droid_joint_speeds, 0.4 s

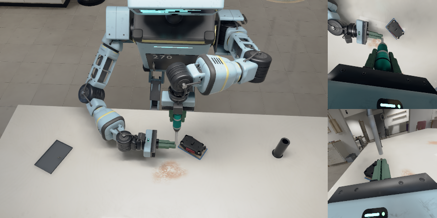R joints 71 27 -57 83 -46 47 -87, 527 17 94, 0 100 -6, 100 0 0, 2. L joints 134 13 -84 80 102 -101 69, 528 29 286, 1 0 -100, 0 100 0, 32. Torso joints 373. Base. Camera 1127 16 1073, -63 -4 -78, -6 100 0

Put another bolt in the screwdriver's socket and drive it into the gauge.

[0.03, -0.01, -0.01, 0.00, -0.01, -0.02, 0.03, 1.00, 0.00, 0.00, 0.00, 0.00, 0.00, 0.00, 0.00, 1.00, 0.000, 0.000, 0.000, 0.000]
